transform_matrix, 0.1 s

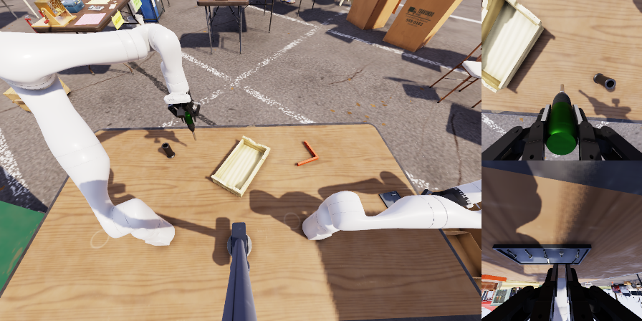R 120 -804 811, -11 70 -71, -99 -16 0, 12. L 495 212 1027, -1 0 -100, -8 100 0, 32. Camera -90 -2 1573, 54 -2 -84, -3 -100 0
right matrix: 0.109 -0.988 -0.112 0.120 -0.698 -0.156 0.699 -0.804 -0.708 0.002 -0.706 0.811; gripper: 0.012
left matrix: -0.997 -0.083 -0.005 0.495 -0.083 0.997 0.003 0.212 0.005 0.003 -1.000 1.027; gripper: 0.032

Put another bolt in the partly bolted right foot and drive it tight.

right matrix: 0.109 -0.988 -0.112 0.120 -0.699 -0.156 0.698 -0.804 -0.707 0.002 -0.707 0.810
left matrix: -0.997 -0.083 -0.005 0.495 -0.083 0.997 0.003 0.212 0.004 0.003 -1.000 1.028; gripper: 0.000
